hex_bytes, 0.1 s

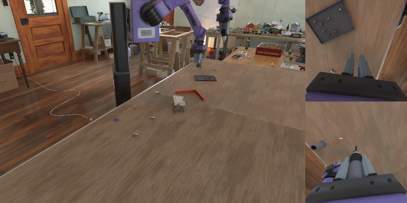R 493 220 1509, 10 99 -10, 64 -14 -76, 34. L 330 432 1535, 0 100 -1, -80 0 60, 16. Base. Camera 524, 0 45 89, 100 0 0

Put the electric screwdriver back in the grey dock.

88972C7C880E80C762BD8800800800800800800D32800800800
